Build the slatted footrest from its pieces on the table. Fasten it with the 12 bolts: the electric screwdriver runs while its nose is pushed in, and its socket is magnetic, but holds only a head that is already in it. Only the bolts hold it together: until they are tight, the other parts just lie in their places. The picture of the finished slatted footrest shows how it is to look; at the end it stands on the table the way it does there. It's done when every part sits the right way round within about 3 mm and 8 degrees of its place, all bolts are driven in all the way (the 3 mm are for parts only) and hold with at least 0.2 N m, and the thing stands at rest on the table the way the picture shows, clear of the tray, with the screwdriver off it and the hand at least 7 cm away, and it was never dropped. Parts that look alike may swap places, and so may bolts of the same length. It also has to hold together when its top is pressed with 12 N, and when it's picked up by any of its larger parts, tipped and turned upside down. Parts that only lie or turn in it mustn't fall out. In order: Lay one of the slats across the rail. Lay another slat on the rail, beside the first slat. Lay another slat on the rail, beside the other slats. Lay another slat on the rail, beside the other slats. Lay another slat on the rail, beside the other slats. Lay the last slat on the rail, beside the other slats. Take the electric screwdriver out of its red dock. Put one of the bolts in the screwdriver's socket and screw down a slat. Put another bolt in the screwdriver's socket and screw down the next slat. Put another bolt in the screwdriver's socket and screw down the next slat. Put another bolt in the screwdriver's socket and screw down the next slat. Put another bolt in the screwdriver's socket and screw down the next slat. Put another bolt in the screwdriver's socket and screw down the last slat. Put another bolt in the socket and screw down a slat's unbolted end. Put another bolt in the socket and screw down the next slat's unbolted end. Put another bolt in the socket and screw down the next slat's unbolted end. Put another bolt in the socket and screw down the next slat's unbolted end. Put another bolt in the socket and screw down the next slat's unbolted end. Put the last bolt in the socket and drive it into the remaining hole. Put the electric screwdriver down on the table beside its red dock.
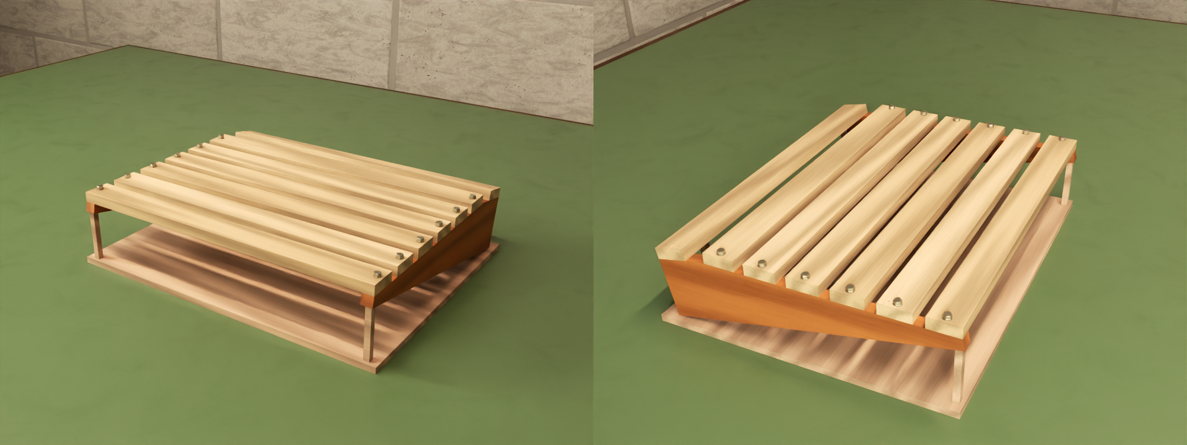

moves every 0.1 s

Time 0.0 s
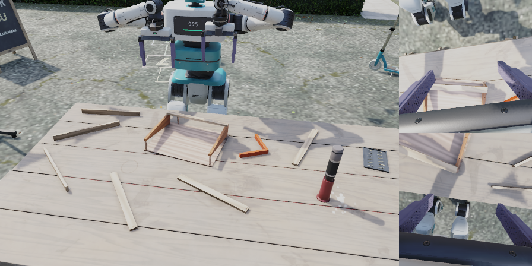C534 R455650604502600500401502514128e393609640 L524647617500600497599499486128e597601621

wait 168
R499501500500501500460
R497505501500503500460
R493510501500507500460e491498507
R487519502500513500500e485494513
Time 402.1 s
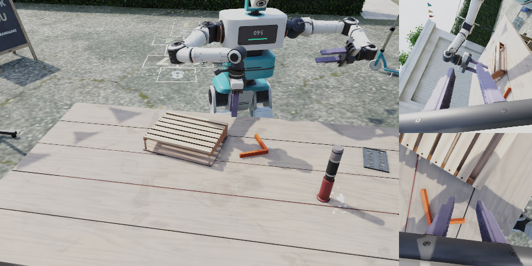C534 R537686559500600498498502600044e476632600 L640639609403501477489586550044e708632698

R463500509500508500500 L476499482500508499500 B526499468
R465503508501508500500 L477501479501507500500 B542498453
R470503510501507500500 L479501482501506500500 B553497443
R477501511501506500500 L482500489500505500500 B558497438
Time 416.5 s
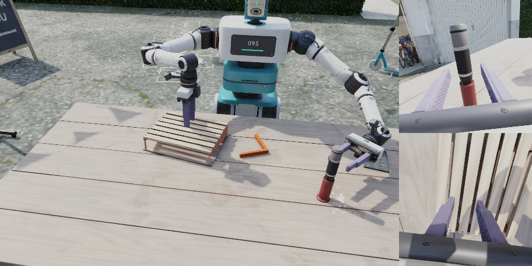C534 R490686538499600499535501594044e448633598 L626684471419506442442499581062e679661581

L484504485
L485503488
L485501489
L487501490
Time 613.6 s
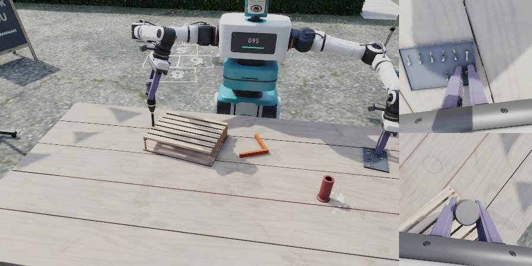C534 R447663555468594486462501593036e433617628 L698719532503600500531499595011e700634605

R499505500 L500504500
hold
hold
R500505500
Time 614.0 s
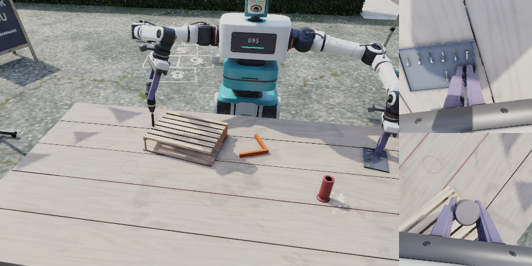C534 R447664555468594486462501592036e433617628 L699719532503600500531499595006e700634604

hold
L499500500500500500505
R499505500
hold
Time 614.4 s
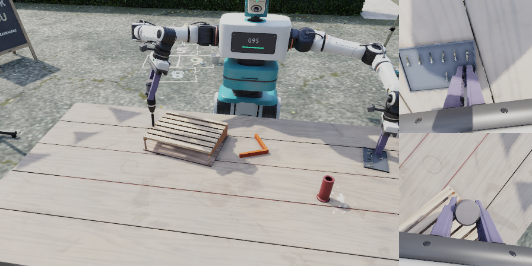C534 R447664555468594486462501592036e433617628 L698719532503600500531499595006e700634604

R499506500
hold
hold
hold
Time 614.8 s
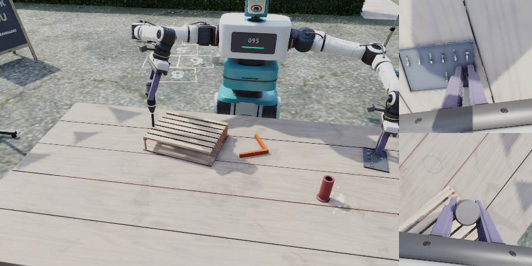C534 R447664555468594486462501592036e433617628 L698719532503600500531499595011e700634604

hold
hold
hold
hold
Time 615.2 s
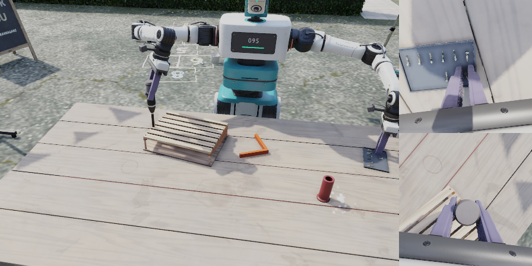C534 R447664555468594486462501592036e433617628 L698719532503600500531499595011e700634604

L500499499
L501496499
L502494499
L507494497
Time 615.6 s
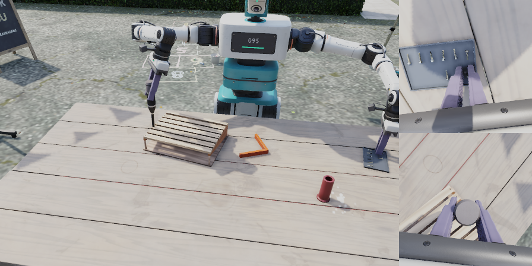C534 R447664554468594486461501592036e433617628 L699718531503600500531499595011e700634605

L512497495
L510501496
L505504498
L501506499
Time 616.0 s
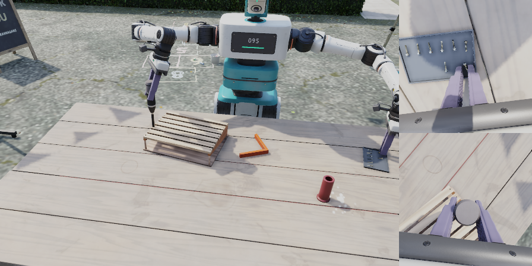C534 R447664555468594486462501592036e433617628 L703718530502600500531499595011e700635603

L500506500
L500504500
hold
R500505500 L500502499500500500489
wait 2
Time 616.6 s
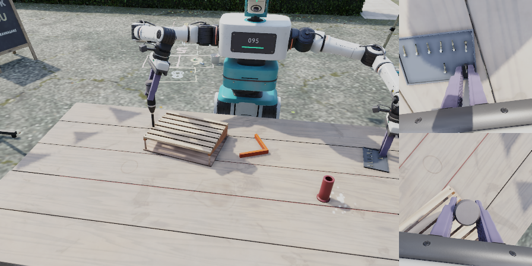C534 R447664555468594486462501592036e433617628 L703719530503600500531499595011e699635603

hold
hold
hold
hold
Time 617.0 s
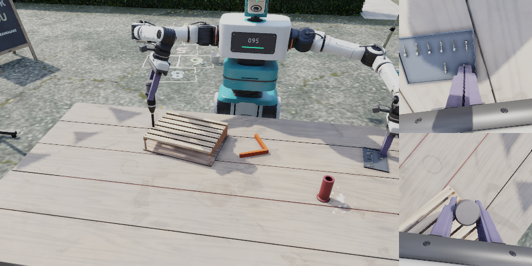C534 R447664555468594486462501592036e433617628 L703719530503600500531499595001e699636603

hold
hold
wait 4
L500499500
L500495500
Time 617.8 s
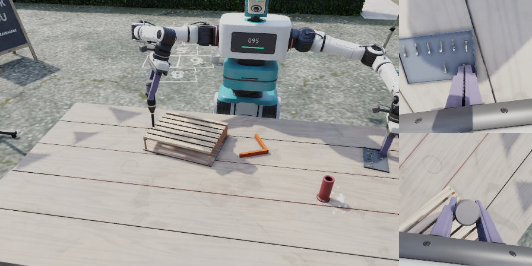C534 R447664555468594486462501593036e433617628 L703719530503600500531499595002e699635603

L498485500
R499505500 L493475501501500501500
R499506500 L482473502501500504500
L466480503502499509500
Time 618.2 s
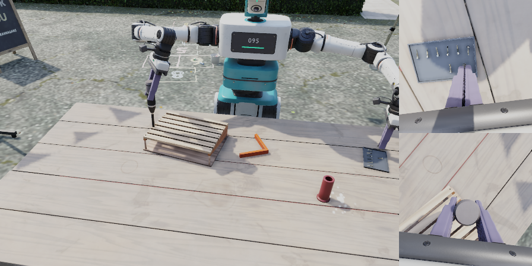C534 R447664555468594486462501593036e433617628 L697709531498600501531500595002e700633604

L454488504504498513500
L448494505504498514500
L446497505504499515500
L445498505504499515500
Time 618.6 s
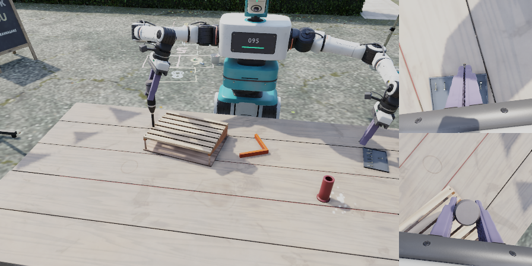C534 R447664555468594486462501593036e433617628 L675707533478597506529501596002e700634603

L445498505504499515500
L445497505504498515500
L446497505504498515500
L446496504503499515500e497504494
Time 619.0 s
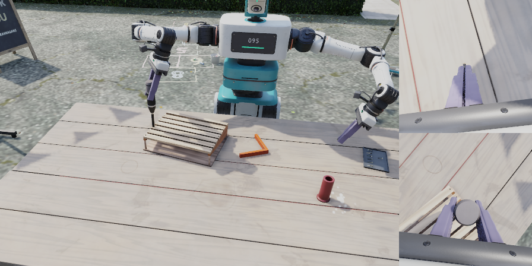C534 R447664555468594486462501593036e433617628 L652706535457590511526501596002e699637601

R499505500 L447496504503499514500
L447496505503498514500
L447497506504498515500
L447495505504498515500
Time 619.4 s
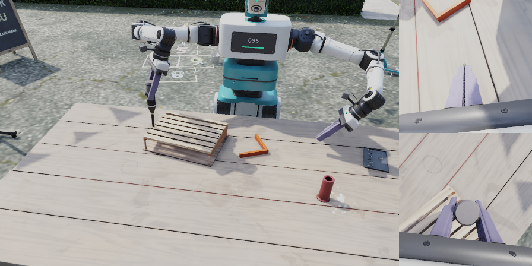C534 R447664555468594486462501593036e433617628 L632704537441579513524502597002e697640598

L446495505504499515500
L447495504503499514500
R500506500 L448495505503498514500
L449496505503498514500
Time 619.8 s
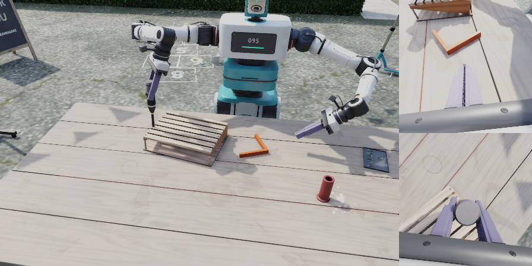C534 R447664555468594486462501593036e433617628 L609702539425564516522501598002e693646594

L449496504503498515500
R499506500 L448495504504498515500
L448494505504498514500e485520491
L448494504503498514500
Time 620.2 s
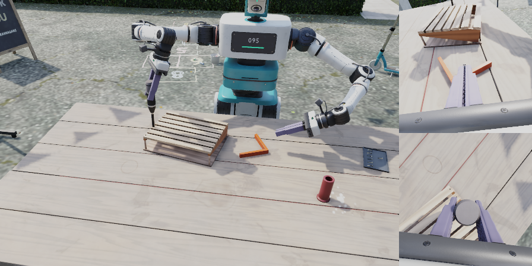C534 R447664555468594486462501593036e433617628 L586700541412545517519500598002e687655590

L448495504503498515500
L449495503504498515500
L452494503503498513500
R499505500 L457495503503498511500
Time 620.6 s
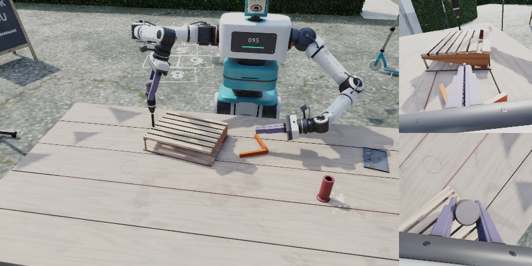C534 R447664555468594486462501593036e433617628 L564697542404525516517500599002e677667587

L466495503502499509500
L478497502502499507500
L488498501501499504500
L495500500
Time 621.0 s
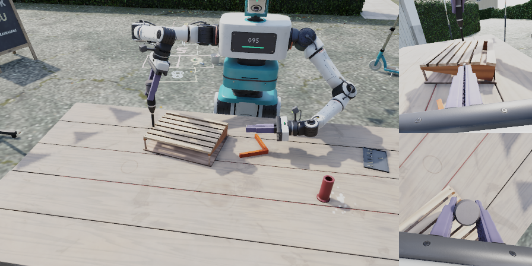C534 R447664555468594486462501593036e433617628 L554696543402514516515499599002e670674587

hold
hold
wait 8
R500504500500499500500
R501500499500495501500
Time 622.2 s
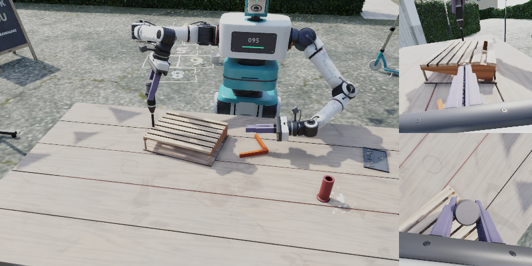C534 R447664555468594486462501592036e433617628 L554696543402514515515499599002e670674587

R502497499501493502500
R501497499
R500496500500498501500
R500493500
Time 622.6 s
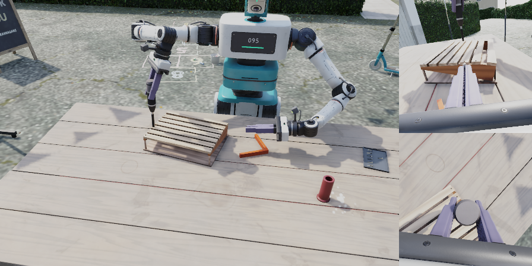C534 R448663554468593484455500590036e433617629 L553696543402514515515499599002e670674587

R500491500
R500493499
R499497499 L500500500
hold
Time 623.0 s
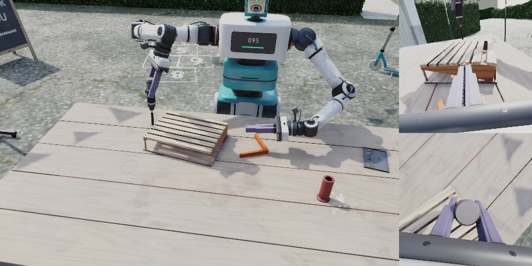C534 R448661554468593484455500589036e433616628 L553696543402514515515499599002e670674587

hold
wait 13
R500497500
R500492500
R504487498500499500500
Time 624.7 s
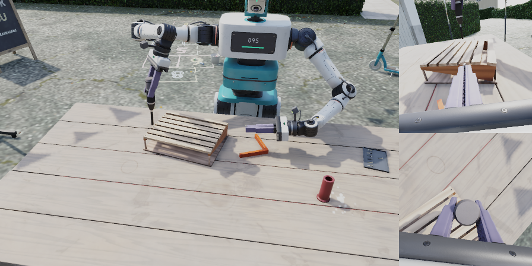C534 R447660554468593484455500589036e433616628 L553696543402514515515499599002e670674587

R513482494499496500500
R523479488499491500500
R533478483499487500500
R540478479499485499500
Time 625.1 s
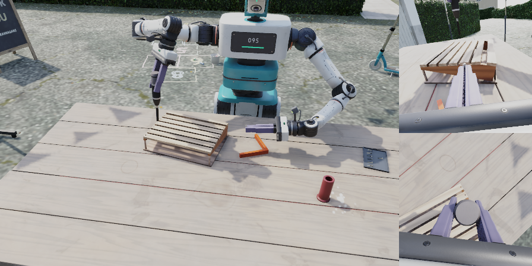C534 R456652549470593479445501583036e436612622 L553696543402514515515499599002e670674587

R542479479499485499500
R543480479499484499500e515480478
R544482481499484499500e516477481
R546483483499484500500
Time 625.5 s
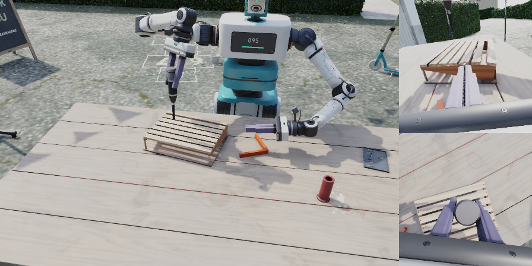C534 R473644541476593473429502570036e443604611 L553696543402514515515499599002e670674587

R547486485499484500500
R549488487499484499500
R549490490499483499500
R549491493499483500500e520489482
